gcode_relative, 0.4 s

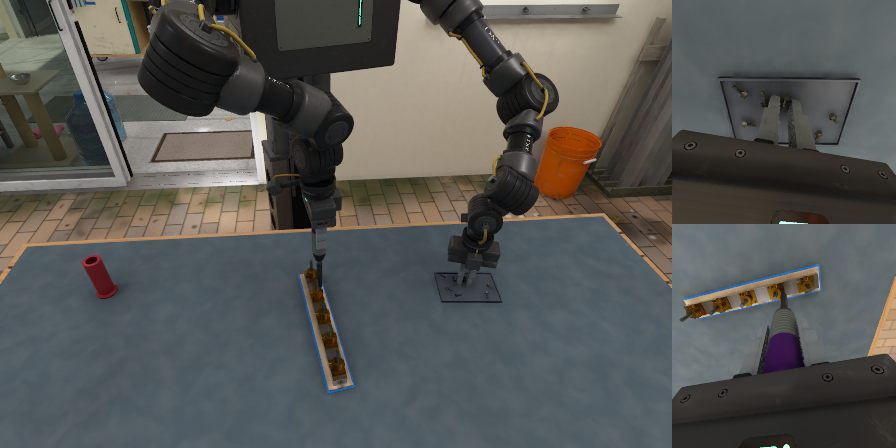R 384 -111 194, 0 0 -100, -99 13 0, 32. L 471 245 15, 0 0 -100, 56 83 0, 12. Camera 1005 -327 777, -71 29 -64, 37 93 1

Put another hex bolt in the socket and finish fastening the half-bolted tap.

T1 G91 G1 X2.8 Y1.8 Z-0.4 A0.0 B0.0 C0.0 S0.4
T2 G91 G1 X0.0 Y0.0 Z0.0 A0.0 B0.0 C0.0 S21.6
